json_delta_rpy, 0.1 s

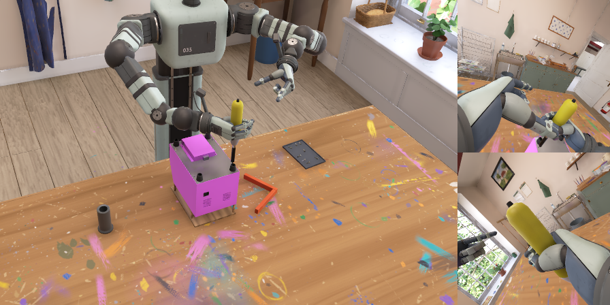R 660 -14 342, 1 100 3, 100 -1 0, 0, tips 11 43 99, 18 41 104, 3 37 103, -9 38 100. L 633 46 424, 23 -91 -34, -97 -24 -1, 61, tips 12 11 103, 13 -89 104, 6 -37 62, -9 -34 56. Base. Camera 1753 -579 1218, -71 32 -63, 37 93 7

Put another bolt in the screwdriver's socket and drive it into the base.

{"right": {"position": {"x": -0.2, "y": 0.2, "z": -1.2}}}
